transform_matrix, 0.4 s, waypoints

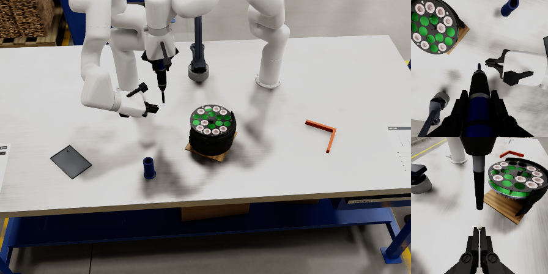R 362 -212 146, -23 83 -52, 97 26 -1, 2. L 351 -163 355, 0 -1 -100, 26 -97 1, 34. Camera 1558 -116 1337, -65 7 -75, 8 100 2
right matrix: -0.121 0.966 -0.228 0.362 0.501 0.258 0.826 -0.212 0.857 -0.015 -0.515 0.146; gripper: 0.002
left matrix: 0.965 0.261 0.004 0.351 0.261 -0.965 -0.009 -0.163 0.002 0.010 -1.000 0.355; gripper: 0.034

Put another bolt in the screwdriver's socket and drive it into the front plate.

right matrix: -0.128 0.966 -0.224 0.357 0.486 0.258 0.835 -0.192 0.865 -0.002 -0.502 0.147; gripper: 0.000
left matrix: 0.965 0.261 0.004 0.351 0.261 -0.965 -0.009 -0.163 0.002 0.010 -1.000 0.356; gripper: 0.000
